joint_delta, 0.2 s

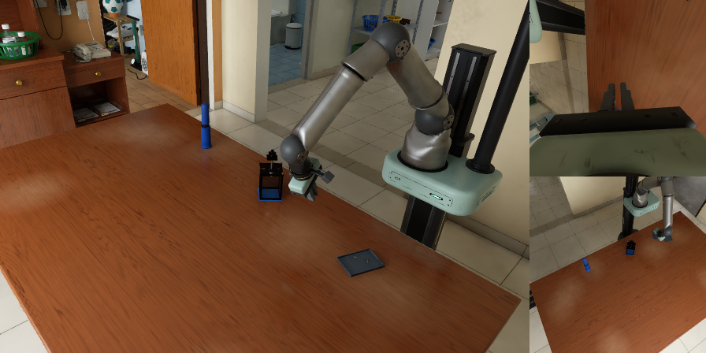R joints 9 41 -6 101 -5 66 65, 445 -132 123, -49 -2 -87, 85 22 -48, 10. Torso joints 526. Base. Camera 1306 523 848, -60 -60 -53, -73 69 4

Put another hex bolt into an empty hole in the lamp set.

R508524534476513538441501
